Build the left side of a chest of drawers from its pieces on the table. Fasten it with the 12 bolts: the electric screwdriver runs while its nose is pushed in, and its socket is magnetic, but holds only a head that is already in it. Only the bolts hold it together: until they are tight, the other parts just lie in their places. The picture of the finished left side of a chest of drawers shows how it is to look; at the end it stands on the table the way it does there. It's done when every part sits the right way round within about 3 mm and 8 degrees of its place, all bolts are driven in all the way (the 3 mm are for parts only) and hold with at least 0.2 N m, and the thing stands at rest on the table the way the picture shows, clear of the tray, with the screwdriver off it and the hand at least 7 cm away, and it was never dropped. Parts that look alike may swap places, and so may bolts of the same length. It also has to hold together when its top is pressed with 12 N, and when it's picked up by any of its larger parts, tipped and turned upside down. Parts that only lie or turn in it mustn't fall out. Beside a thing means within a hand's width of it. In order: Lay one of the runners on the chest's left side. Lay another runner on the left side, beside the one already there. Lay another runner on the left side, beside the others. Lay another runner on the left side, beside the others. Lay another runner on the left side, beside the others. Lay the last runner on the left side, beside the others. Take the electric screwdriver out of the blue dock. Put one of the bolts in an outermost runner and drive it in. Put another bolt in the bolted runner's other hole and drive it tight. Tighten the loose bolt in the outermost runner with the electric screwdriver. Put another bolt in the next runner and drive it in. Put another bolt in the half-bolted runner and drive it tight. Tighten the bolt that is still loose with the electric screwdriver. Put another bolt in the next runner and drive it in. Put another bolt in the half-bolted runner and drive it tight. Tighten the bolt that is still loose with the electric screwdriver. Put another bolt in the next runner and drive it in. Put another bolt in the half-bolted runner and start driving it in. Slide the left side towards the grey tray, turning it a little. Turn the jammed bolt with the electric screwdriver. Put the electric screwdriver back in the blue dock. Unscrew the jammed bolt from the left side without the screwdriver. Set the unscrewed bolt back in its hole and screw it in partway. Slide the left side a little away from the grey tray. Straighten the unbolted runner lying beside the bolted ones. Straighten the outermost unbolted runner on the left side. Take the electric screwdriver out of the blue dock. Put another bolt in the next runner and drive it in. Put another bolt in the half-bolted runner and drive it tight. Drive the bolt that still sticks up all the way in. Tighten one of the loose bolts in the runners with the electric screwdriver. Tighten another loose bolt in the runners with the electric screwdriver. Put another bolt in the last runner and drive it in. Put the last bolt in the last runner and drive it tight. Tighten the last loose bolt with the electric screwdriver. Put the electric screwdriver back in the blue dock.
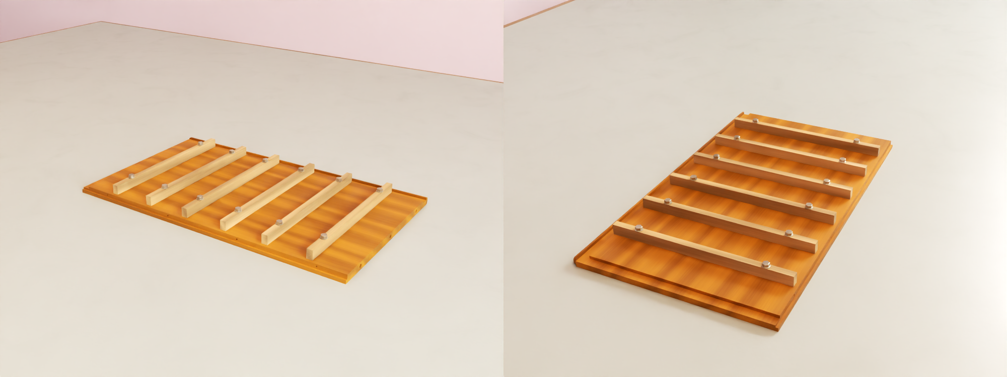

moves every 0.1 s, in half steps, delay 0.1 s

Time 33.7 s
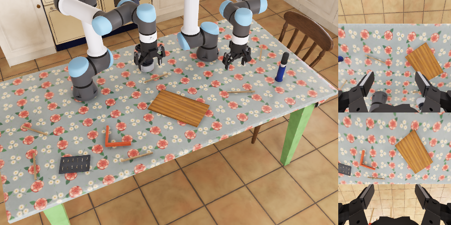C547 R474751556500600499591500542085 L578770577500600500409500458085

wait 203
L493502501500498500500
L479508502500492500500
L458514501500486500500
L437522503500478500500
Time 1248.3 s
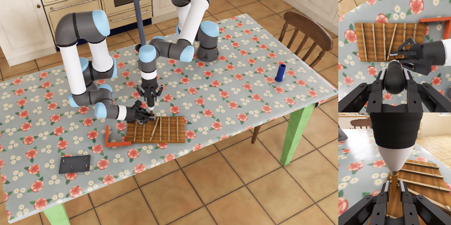C547 R472835554589543519521500402021 L471802554500600495400500500035

R499498502499536497500
R501498503500536496500
R501500503500536496500
R500500500500532496500
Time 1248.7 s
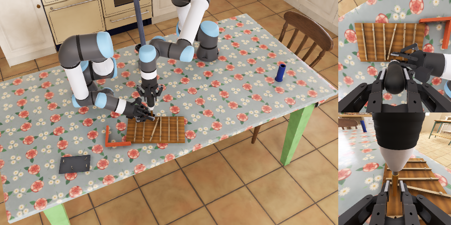C547 R471835554590543495494499400021 L471802554500600495400500500035

R500498500500518496500
R500500500500506496479
hold
R500500500 L501502498
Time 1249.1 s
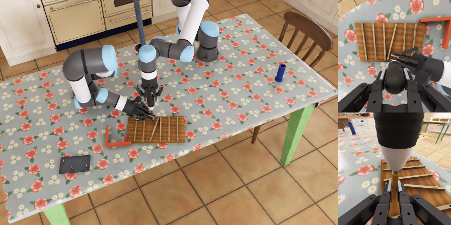C547 R471835554590541484483500401010 L471802554500600495400500500035

hold
hold
hold
hold
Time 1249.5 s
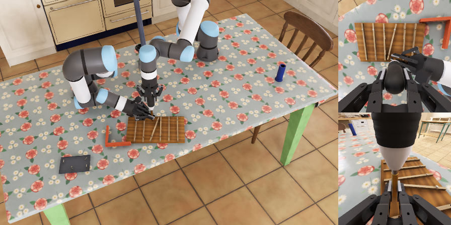C547 R471835554590541485483501401010 L471802554500600496400500500035

hold
hold
hold
hold
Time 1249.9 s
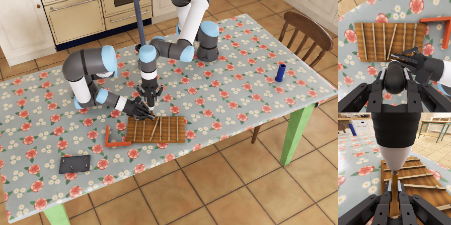C547 R471835554590541485483501401010 L471802554500600496400500500035

hold
hold
R500500500496498500500
R500500500496492500500
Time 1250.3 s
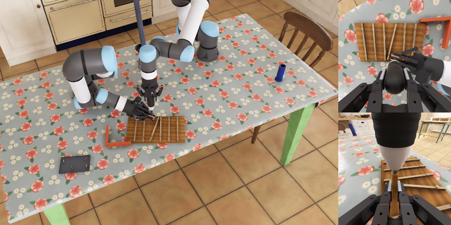C547 R471835554590541485483501401010 L471802554500600496400500500035

R500500500497488501500
R500500500497486501500
R500500500497488501500
R501500498497488501500
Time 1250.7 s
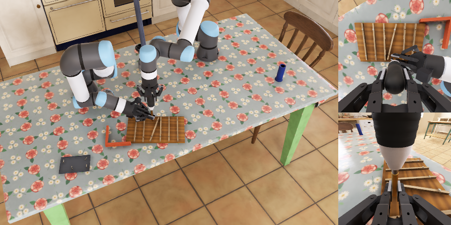C547 R471835554591541493492501400010 L471802554500600496400500500035

R501500498497488501500
R500500500496486500500
R500500500495486502500
R501500498495488502500
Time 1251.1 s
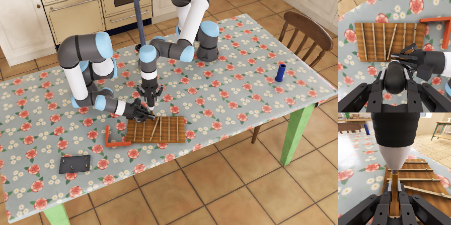C547 R471835554592540503502502400009 L471802554500600495400500500035

R501500498495488502500
R500500500495488502500
R500500500495488502500
R500500500495486502500
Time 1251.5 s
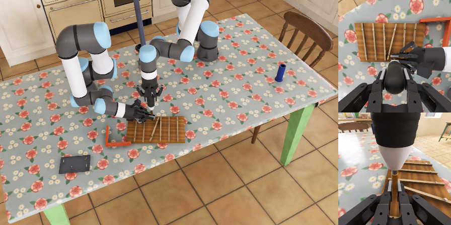C547 R472835554591540511511501401009 L471802554500600495400500500035

R498500499495486502500
R498500499495488502500
R498500499495488502500
R498500499495488502500
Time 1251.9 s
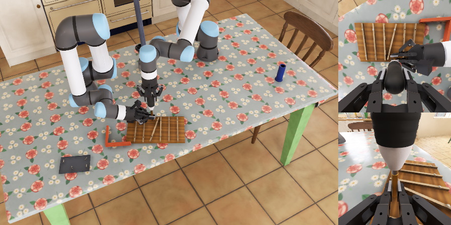C547 R472835554589540520521501402010 L471802554500600495400500500035

R498500499497488501500
R498500499497488501500
R498500499496488500500
R498500499495488502500
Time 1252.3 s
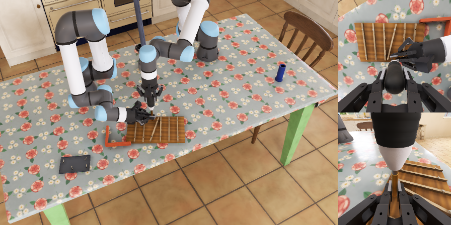C547 R472835554587540528531501405010 L471802554500600495400500500035

R498500499497488503500
R498500499497486501500
R500498500496486500500
R500498500496488500500
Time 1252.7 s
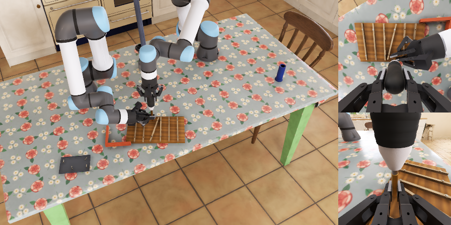C547 R472835554584540537540501408009 L471802554500600495400500500035

R500498500496488500500
R500498500496486500500
R500500500496486498500
R500500500496488498500
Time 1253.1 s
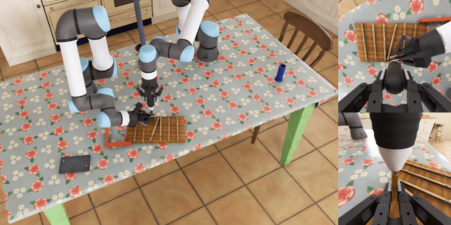C547 R472835554579541545549501413009 L471802554500600495400500500035

R500500500496488498500
R500500500496488498500
R500500500496486498500
R500500500496486498500
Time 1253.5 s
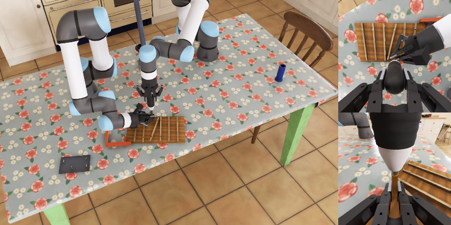C547 R472835554575541552557501418009 L471802554500600495400500500035

R500500500496488498500
R500500500498488499500
R500498500498488499500
R500498500496488498500 L500502500
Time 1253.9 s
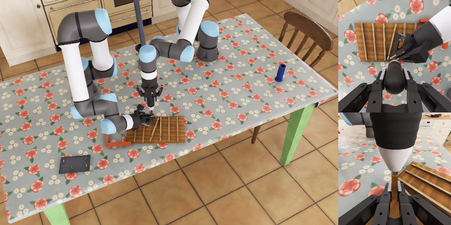C547 R472834554569541560565501424010 L471802554500600496400500500035

R500500500496486498500
R500500500498486499500
R501500498498488499500
R501500498498488499500
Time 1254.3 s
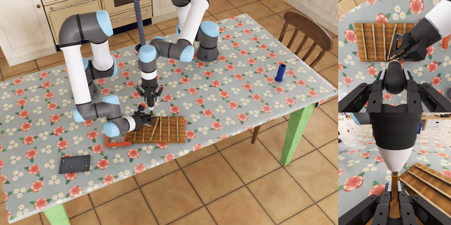C547 R472834554563541566572501431010 L471802554500600495400500500035

R501500498496486498500
R501500498496486498500
R501500498498488499500
R500500500498488499500
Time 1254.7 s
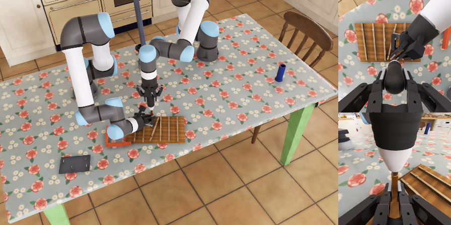C547 R472834554556541572579501438009 L471802554500600495400500500035

R500500500498488499500
R500500500498486499500
R500500500498486499500
R500500500498488499500
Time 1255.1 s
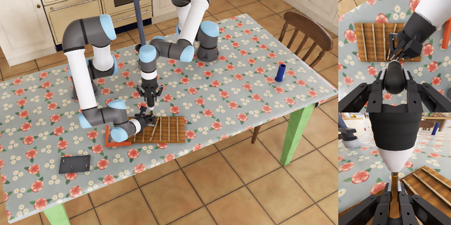C547 R472834554549541577584501446009 L471802554500600495400500500035

R500500500498488499500
R500500500499488497500
R500500500499488497500
R500500500498488499500
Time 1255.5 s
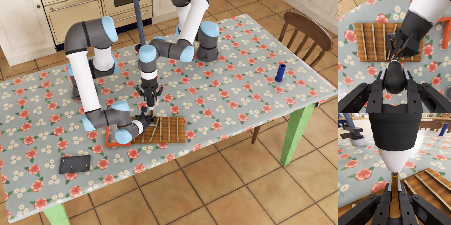C547 R472834554541541581589500454010 L471802554500600495400500500035

R500500500498486499500
R500500500498486499500
R500500500499488497500
R500500500501488498500
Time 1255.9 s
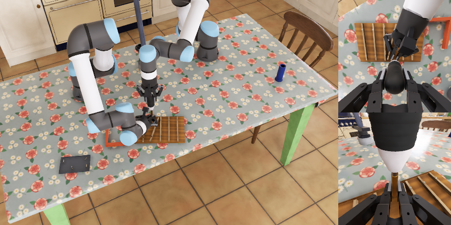C547 R472834554533542585593500464010 L471802554500600495400500500035

R500500500500486500500
R501500498498486499500
R501500498498488499500
R501500498500488500500
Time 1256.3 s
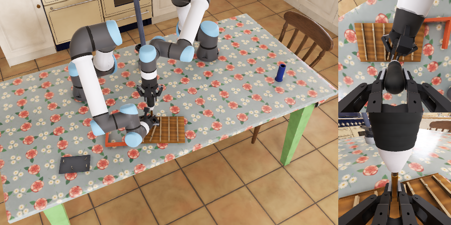C547 R471834554524542588596500473009 L471802554500600495400500500035

R501500498500486500500
R501500498499486497500
R500500500499488497500
R500500500500488500500
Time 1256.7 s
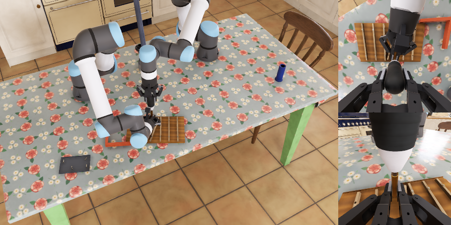C547 R471834554516541590599500483009 L471802554500600495400500500035

R501500498500488500500
R501500498498488499500
R500500500498486499500
R500500500499486497500
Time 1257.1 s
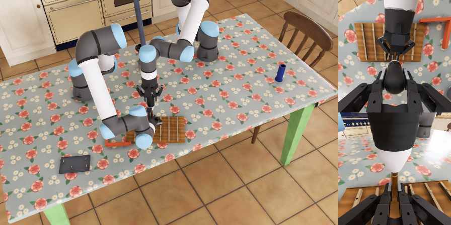C547 R471834554507542591600500492009 L471802554500600495400500500035

R500500500501488498500
R502500501500488500500
R502500501500488500500
R502500501500488500500
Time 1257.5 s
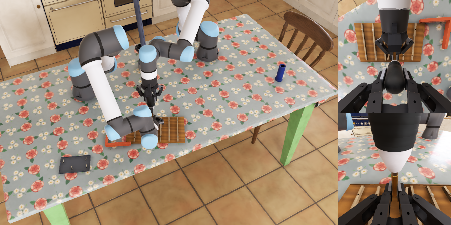C547 R471834554498542591600500502010 L471802554500600495400500500035

R502500501500486500500
R502500501500486500500
R502500501500488500500
R502500501500488500500
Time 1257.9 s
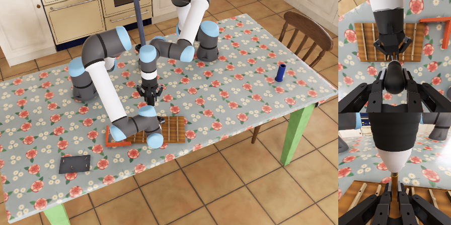C547 R471834554489541590599500512009 L471802554500600495400500500035

R502500501500486500500
R502500501501486498500
R503500499501490498500
hold
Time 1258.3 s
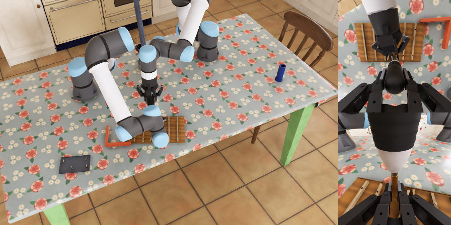C547 R471834554480541589598500522009 L471802554500600496400500500035

hold
hold
hold
hold
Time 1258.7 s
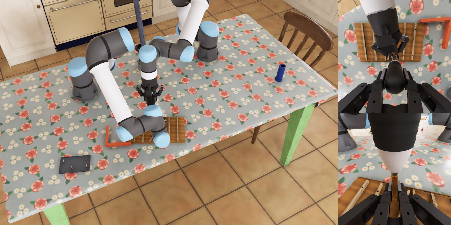C547 R471834554479541589597500523009 L471802554500600496400500500035

R503500499498500499514 L500500500
R503500499498500499512
R500500500
hold
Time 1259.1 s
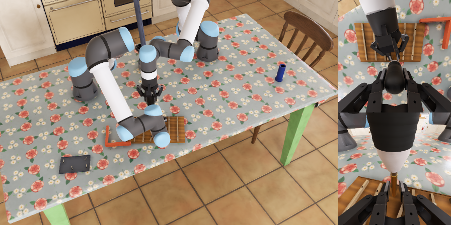C547 R472834554479542588597500523022 L471802554500600496400500500035

hold
hold
R500500500500506500500
R500500500500528500500
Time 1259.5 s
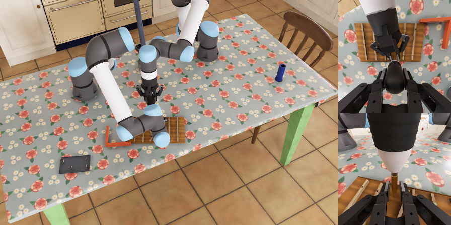C547 R472834554480542588597500523022 L471802554500600496400500500035

R500500500500552500500
R501500498500564500500
R501500498500566500500 L498500499
R501498498500566500500
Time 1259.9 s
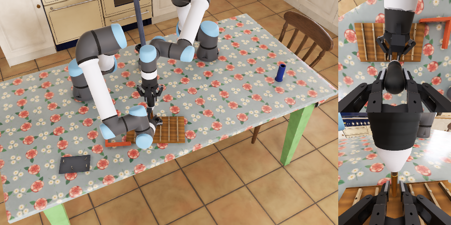C547 R472835554513541590599500485021 L471802554499600496400499500035

R500498500498566499500 L500500500
R500498500498568499500
R500500500498568499500
R500500500498568499500
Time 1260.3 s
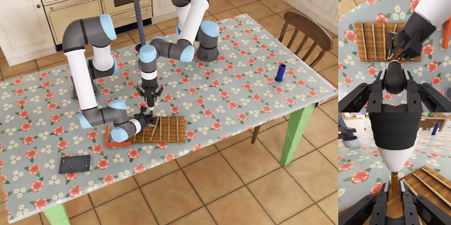C547 R472835554554541573580500440021 L471802554499600496400499500035

R500500500498566499500
R500498500498560499500
R500498500498554499500
R500500500498550499500
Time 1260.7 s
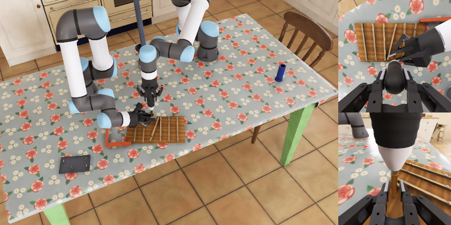C547 R472835554581542542546500411021 L471802554499600496400499500035

R499500502500544500500
R499498502501538498500
R499498502499536497500
R499500502499536497500
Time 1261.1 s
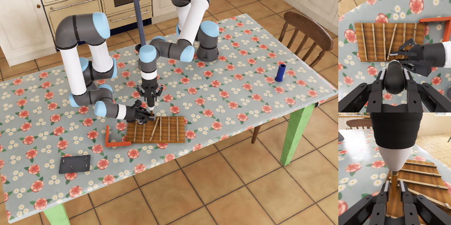C547 R472835554589542515517500401021 L471802554500600496400500500035

R500500500500536496500
R500500500500536496500
R500500500500534496500
R502498501500524496500
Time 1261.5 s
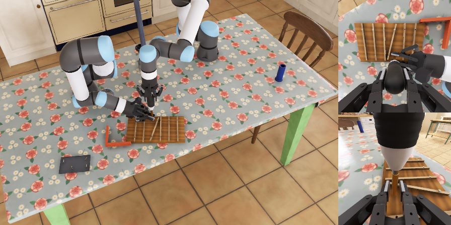C547 R471835554590543491490500400021 L471802554500600495400500500035

R502500501500510496478
hold
L498500499
L498502499
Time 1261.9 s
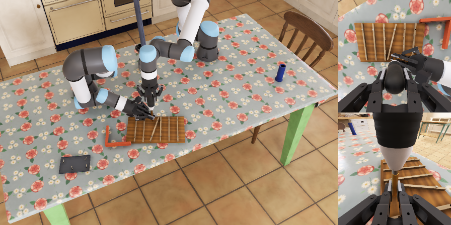C547 R471834554590541485483501401010 L471802554500600495400500500035

hold
hold
hold
hold
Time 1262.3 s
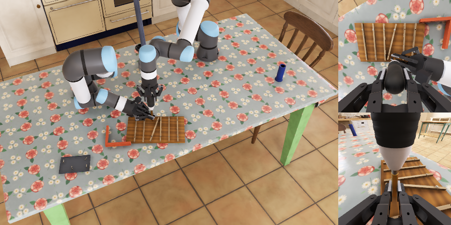C547 R471834554590541485483501401009 L471802554500600495400500500035

hold
hold
hold
hold
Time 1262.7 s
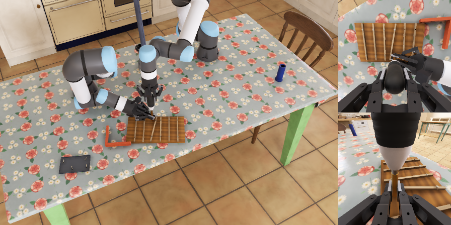C547 R471835554590541485483502401009 L471802554500600495400500500035

hold
R500500500496498500500
R500500500497492501500
R500500500497488503500
